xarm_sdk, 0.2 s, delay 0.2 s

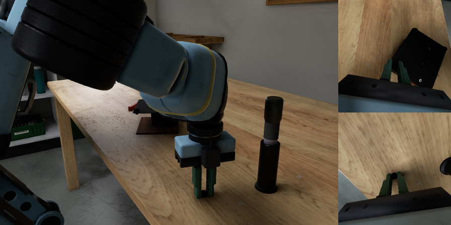R 360 -437 14, 0 0 -100, 96 -28 0, 16. L 549 12 95, -10 -56 -82, -98 17 1, 16. Base. Camera 50 -855 356, 46 83 -31, 87 -49 -2
right.set_servo_cartesian([359.6, -437.3, 13.5, 179.9, -0.2, 74.0])
right.set_gripper_position(122)
left.set_servo_cartesian([549.1, 12.3, 95.1, 179.6, -35.0, -99.7])
left.set_gripper_position(122)
base.move(0.0, 0.0, 0.0)

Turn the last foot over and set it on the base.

right.set_servo_cartesian([359.7, -436.7, 31.9, 179.9, -0.2, 74.0])
right.set_gripper_position(0)
left.set_gripper_position(238)
base.move(0.0, 0.1, 0.0)
